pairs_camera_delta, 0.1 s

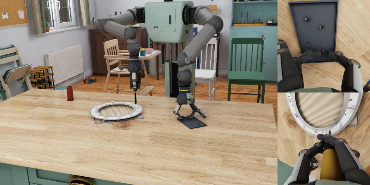R -22 -32 1813, 3 100 -2, 9 2 100, 21, tips 0 -3 143, 23 -8 141, 0 36 147, -23 -9 141. L 249 142 1645, 5 98 19, -97 9 -23, 13, tips 0 16 129, 23 -100 131, 0 -14 131, -23 -103 129. Base. Camera 622, -4 -96 -28

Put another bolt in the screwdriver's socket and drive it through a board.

R: position x=+0 y=+5 z=+1 rotation rx=-0.2 ry=+0.0 rz=+0.0 grip=-15 thumb thumb_x=+0 thumb_y=+18 thumb_z=-11 index index_x=+0 index_y=+0 index_z=+0 middle middle_x=+0 middle_y=-28 middle_z=-8 ring ring_x=+0 ring_y=+0 ring_z=+0 | L: position x=+0 y=+6 z=+1 rotation rx=-0.4 ry=-0.4 rz=-0.2 grip=-1 thumb thumb_x=+0 thumb_y=+0 thumb_z=+0 index index_x=+0 index_y=-3 index_z=-2 middle middle_x=+0 middle_y=-1 middle_z=+0 ring ring_x=+0 ring_y=+0 ring_z=-1 | base forward=+0 left=+0 turn_left=+0.0
